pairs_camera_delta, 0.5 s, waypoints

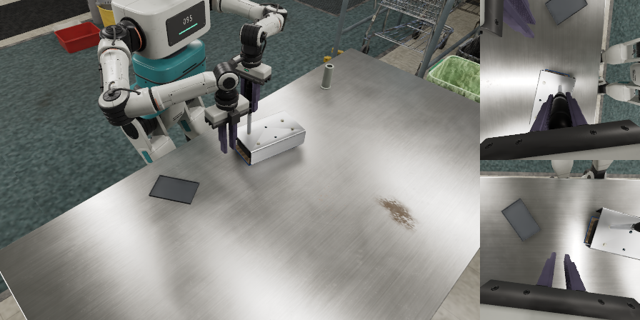R -37 -42 1208, 0 71 70, 81 -41 42, 21. L 34 -188 1313, -1 72 70, -80 -43 43, 30. Base. Camera 1745, 1 -71 -70

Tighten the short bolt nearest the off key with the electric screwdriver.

R: position x=+0 y=+1 z=+0 | L: position x=+0 y=+6 z=+6 rotation rx=+0.3 ry=+0.0 rz=+0.0 grip=-16 | base forward=+0 left=+0 turn_left=+0.0
